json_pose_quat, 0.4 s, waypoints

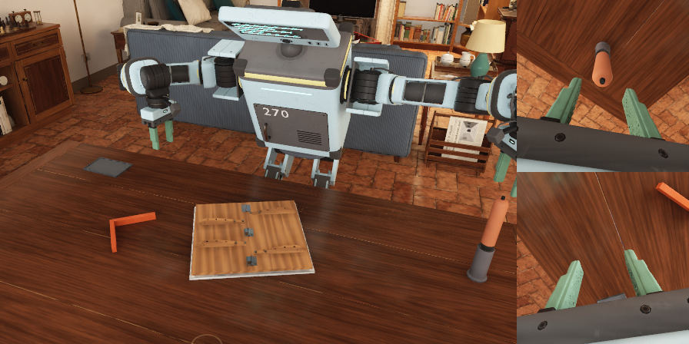R 422 -323 187, 0 1 -100, 99 -17 0, 54. L 499 622 277, 0 0 -100, -90 -44 0, 54. Base. Camera 1483 381 784, -82 -30 -50, -34 94 1
{"right": {"position": [0.422, -0.323, 0.187], "rotation": [0.001, -0.765, -0.644, -0.004], "gripper": 0.054}, "left": {"position": [0.499, 0.622, 0.277], "rotation": [0.002, 0.848, -0.530, 0.002], "gripper": 0.054}, "base": [0.000, 0.000, 0.000]}

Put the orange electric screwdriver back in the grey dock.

{"right": {"position": [0.423, -0.322, 0.186]}, "left": {"position": [0.499, 0.622, 0.281], "rotation": [0.002, 0.852, -0.524, 0.003]}}
